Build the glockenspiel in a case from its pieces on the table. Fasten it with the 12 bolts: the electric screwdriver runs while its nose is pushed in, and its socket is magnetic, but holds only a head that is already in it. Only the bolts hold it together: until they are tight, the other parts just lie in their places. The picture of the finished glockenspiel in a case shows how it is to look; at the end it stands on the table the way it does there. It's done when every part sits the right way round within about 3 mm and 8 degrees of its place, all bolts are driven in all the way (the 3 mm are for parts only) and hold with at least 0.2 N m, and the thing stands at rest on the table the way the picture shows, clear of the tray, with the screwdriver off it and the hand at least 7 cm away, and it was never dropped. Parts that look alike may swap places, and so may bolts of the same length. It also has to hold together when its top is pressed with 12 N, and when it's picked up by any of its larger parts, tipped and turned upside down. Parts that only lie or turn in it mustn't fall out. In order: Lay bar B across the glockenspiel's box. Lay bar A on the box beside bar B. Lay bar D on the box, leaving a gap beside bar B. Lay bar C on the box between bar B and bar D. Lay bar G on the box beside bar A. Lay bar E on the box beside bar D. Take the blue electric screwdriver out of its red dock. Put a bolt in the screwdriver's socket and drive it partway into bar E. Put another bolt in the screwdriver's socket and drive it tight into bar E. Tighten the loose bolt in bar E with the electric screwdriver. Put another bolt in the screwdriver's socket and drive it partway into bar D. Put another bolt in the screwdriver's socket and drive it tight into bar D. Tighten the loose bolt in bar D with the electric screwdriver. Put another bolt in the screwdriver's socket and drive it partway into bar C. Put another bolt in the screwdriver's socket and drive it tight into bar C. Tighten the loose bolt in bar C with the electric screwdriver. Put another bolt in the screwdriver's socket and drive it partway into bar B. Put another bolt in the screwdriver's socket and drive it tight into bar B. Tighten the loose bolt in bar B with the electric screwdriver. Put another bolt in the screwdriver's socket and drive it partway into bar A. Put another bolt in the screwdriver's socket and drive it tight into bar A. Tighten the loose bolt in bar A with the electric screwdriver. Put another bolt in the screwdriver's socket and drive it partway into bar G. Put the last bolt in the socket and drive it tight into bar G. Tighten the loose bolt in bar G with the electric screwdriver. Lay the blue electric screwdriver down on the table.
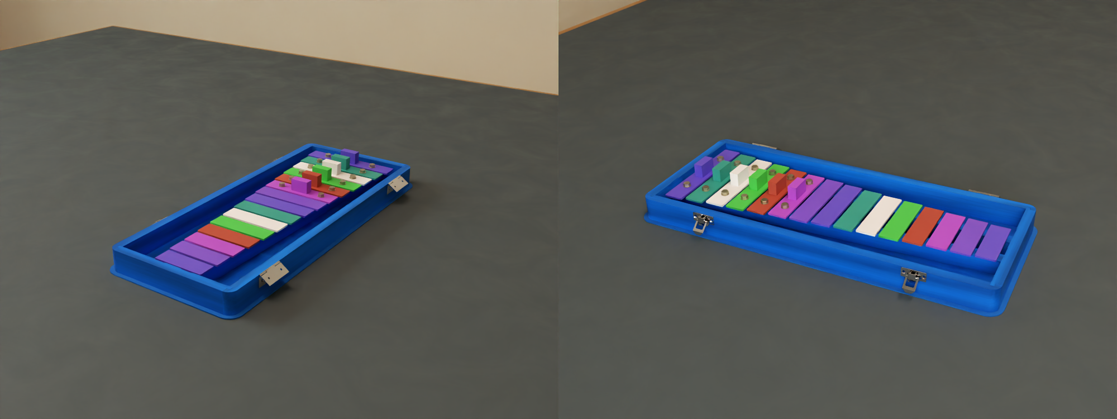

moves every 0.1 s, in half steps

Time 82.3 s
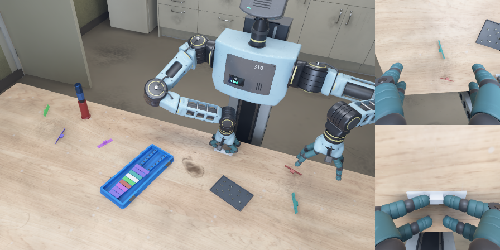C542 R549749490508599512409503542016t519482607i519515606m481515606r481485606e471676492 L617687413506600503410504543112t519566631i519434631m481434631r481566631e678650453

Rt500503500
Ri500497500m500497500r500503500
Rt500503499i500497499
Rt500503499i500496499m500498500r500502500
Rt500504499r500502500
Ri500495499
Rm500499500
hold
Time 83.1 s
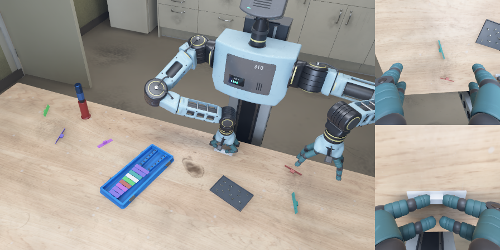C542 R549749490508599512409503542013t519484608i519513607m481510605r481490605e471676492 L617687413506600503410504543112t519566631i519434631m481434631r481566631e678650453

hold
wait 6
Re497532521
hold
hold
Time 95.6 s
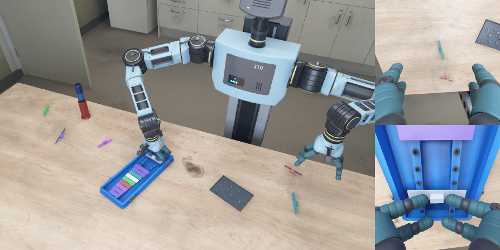C542 R474744473512598513421502561023t519480609i519519609m481514606r481485606e447666533 L617687413506600503410504543112t519566631i519434631m481434631r481566631e678650453

Rr500495503
hold
Rm500502501r500498501
hold
Rm500501501
hold
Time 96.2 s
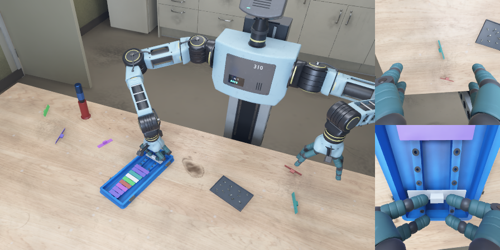C542 R474744473512598513421502561023t519480609i519519609m481520609r481481609e447666533 L617687413506600503410504543112t519566631i519434631m481434631r481566631e678650453

Re504518505
hold
hold
hold
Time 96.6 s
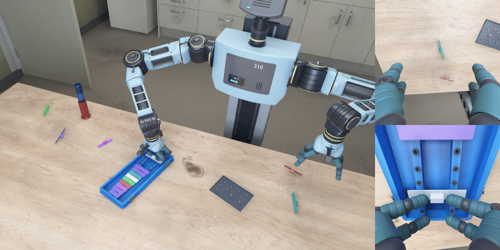C542 R474744473512598513421502561023t519480609i519519609m481520609r481481609e447668534 L617687413506600503410504543112t519566631i519434631m481434631r481566631e678650453

hold
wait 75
R501492502 L501496502500504500500
R501476502 L501490502500512500500
R499452503 L502504499502530499500t500490500i500510500m500510500r500490500
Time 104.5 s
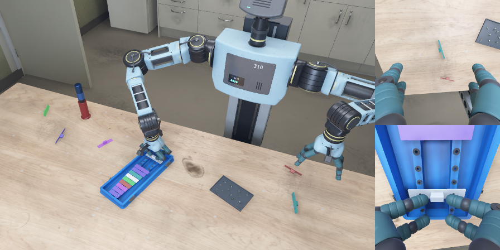C542 R474743473512598513421502561023t519480609i519519609m481520609r481481609e447668534 L617687413506600503411504545112t519566631i519434631m481434631r481566631e678650453

R498424505 L503546497505558497500t500488500i500512500m500512500r500488500
R493404510498500501500 L502592495508584494500t500489500i500511500m500511500r500489500
R487392519495500503500 L502620495507600492500t500489500i500511500m500511500r500489500
R480390529494500505500 L501632497505606491500t500489499i500511500m500511500r500489500
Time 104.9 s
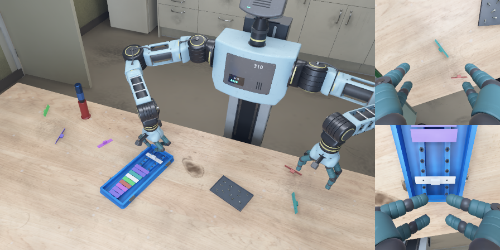C542 R473729474511599511421502562023t519480609i519519609m481520609r481481609e446663538 L616698410510599504436504576089t519552631i519447631m481447631r481553631e677651451

R476388538492500506500 L502636499505606491500t500489494i500511496m500511496r500489496
R472390544492500506500 L502636499502604490500t500488487i500511490m500511490r500489490
R468390546490500507500 L502636499502598490500t500484483i500515484m500515484r500485484e475516470
R468392546490500507500 L500626500500582491500t500487486i500515484m500515484r500485484
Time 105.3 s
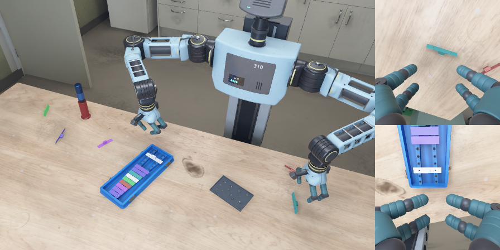C542 R468711480508600505421503561023t519480609i519519609m481520609r481481609e446656549 L614721409517599499489503599056t519535619i519462623m481462623r481538623e673654447

R470394545490500507500 L501606502498554496500t500490490i500512487m500512487r500488487
R473404541492500506500 L502576504497528499500t500494494i500508491m500508491r500492491
R477420535494500505500 L502544504t500498498i500502497m500502497r500498497
R483442525495500504500 L502520504498504501500t500498499i500502498m500502498r500498498
